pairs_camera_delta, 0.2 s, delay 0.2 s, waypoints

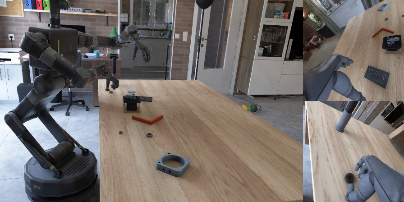R -303 -76 1875, -5 95 31, 56 -23 79, 25, tips 17 19 106, 17 75 108, 7 43 74, -10 40 66, -21 39 60. L -84 -292 1743, -6 95 30, -77 -23 59, 96, tips 15 12 123, 21 -106 124, 4 -106 125, -13 -107 122, -28 -104 102. Base. Camera 536, 5 -95 -31

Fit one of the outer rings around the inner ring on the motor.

R: position x=-3 y=+9 z=+4 rotation rx=-0.6 ry=+0.0 rz=+0.1 grip=-1 thumb thumb_x=+0 thumb_y=+0 thumb_z=+1 index index_x=+0 index_y=+0 index_z=+0 middle middle_x=+0 middle_y=+0 middle_z=+0 ring ring_x=+0 ring_y=+0 ring_z=+0 little little_x=+0 little_y=+0 little_z=+0 | L: position x=+0 y=-1 z=+0
